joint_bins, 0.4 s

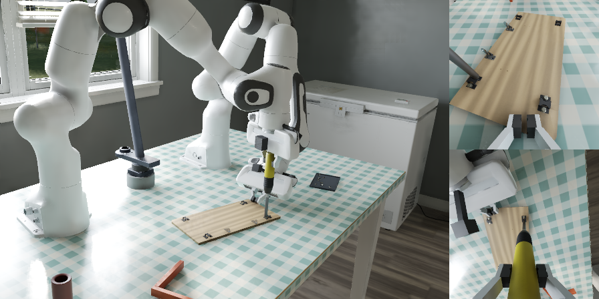R joints 22 20 24 115 -11 47 -18, 486 63 198, 1 1 -100, 94 -34 0, 29. L joints -3 27 22 146 100 40 9, 405 134 23, 1 -78 -63, -100 0 -1, 6. Camera 1085 -1031 635, -55 78 -31, 81 59 5

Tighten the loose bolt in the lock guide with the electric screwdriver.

130 130 128 121 128 133 129 0 128 128 128 128 128 128 128 26
